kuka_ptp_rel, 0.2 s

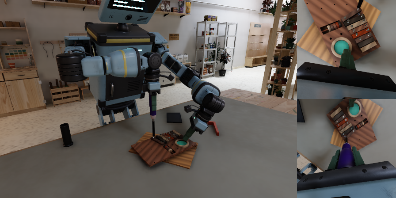R joints 105 21 -89 105 -96 91 17, 427 -38 197, 1 0 -100, 92 -38 1, 34. L joints 79 12 -63 50 86 -89 -100, 533 73 44, -34 -41 -85, -77 64 0, 0. Torso joints 456. Base. Camera 1022 -445 472, -80 51 -31, 55 83 -3

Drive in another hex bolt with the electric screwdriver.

R: GRIP(20.2)
L: GRIP(0.2)
